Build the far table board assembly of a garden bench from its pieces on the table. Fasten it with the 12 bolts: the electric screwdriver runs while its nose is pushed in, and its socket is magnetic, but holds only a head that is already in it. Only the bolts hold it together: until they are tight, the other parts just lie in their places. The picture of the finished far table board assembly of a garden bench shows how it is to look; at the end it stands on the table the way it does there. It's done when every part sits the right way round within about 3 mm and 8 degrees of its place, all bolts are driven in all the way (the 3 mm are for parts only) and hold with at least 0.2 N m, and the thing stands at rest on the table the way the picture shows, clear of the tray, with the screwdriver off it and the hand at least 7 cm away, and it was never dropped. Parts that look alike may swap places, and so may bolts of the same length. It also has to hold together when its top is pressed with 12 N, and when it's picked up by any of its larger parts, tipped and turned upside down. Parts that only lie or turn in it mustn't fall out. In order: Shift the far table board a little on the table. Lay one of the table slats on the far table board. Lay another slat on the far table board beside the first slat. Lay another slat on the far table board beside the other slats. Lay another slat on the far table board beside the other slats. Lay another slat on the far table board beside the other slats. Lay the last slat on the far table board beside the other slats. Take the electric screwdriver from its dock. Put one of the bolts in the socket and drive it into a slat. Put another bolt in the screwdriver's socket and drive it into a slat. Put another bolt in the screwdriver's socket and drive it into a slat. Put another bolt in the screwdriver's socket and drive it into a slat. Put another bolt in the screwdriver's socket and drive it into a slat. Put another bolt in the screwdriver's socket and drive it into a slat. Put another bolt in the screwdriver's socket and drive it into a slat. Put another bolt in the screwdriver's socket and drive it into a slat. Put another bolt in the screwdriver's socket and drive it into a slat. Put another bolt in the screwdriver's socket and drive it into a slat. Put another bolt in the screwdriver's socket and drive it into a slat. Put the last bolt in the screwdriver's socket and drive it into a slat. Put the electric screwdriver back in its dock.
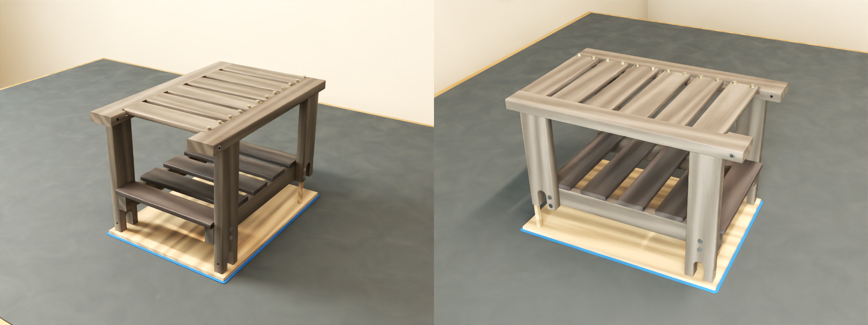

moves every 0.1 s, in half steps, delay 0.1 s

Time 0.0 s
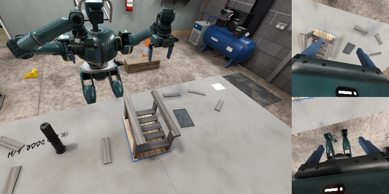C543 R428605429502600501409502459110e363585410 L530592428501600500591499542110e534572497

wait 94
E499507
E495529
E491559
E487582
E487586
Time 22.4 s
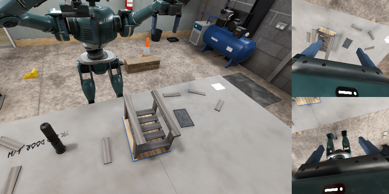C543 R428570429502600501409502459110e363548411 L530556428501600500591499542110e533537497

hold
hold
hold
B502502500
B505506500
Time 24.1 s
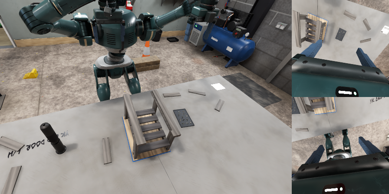C543 R468570418502600501409502459110e403548400 L571556417501600500591499542110e574537486

B526531499
B523529499
B520525500
B517521500
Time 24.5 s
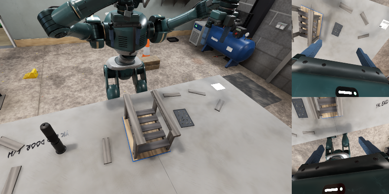C543 R486570413502600501409502459110e420548395 L588556412501600500591499541110e592537481

B514517500
B510512500
B506507500
hold
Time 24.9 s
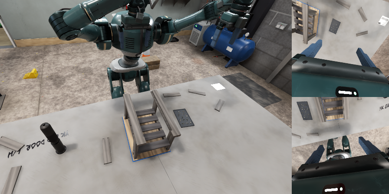C543 R496570411502600501409502459110e430548393 L598556409501600500591499542110e602537478

hold
hold
hold
hold
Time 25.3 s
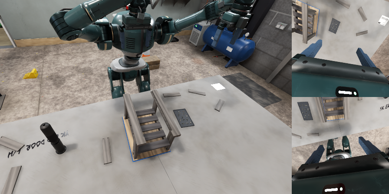C543 R496570411502600501409502459110e431548392 L599556409501600500591499541110e602537478

hold
hold
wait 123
R502500496500506500500
R506500492501514498500
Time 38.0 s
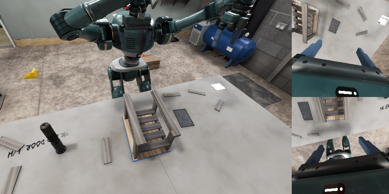C543 R496570410502600501408502460110e431548392 L599556409501600500591499541110e602537478

R511502485502522496500
R514504478503532497500e507510494
R517504472503542497500
R519506467503552497500e510512493
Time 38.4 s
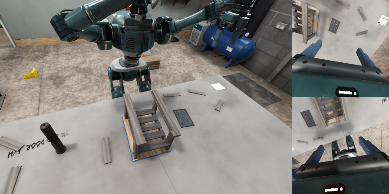C543 R499570406504600502402504479110e431549392 L599556409501600500591499541110e602536478

R521508461503560497500
R523510453504566495500e510516493
R524512447506574496500
R522516444507580499500e512518492
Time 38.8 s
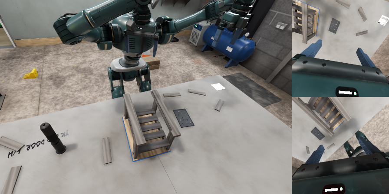C543 R504572397508600503404507527110e433552391 L599556409501600500591499542110e603536478

R520520441507584499500e513522490
R518526436507588499500
R515530432506592501500e511522494
R511532431505594502500
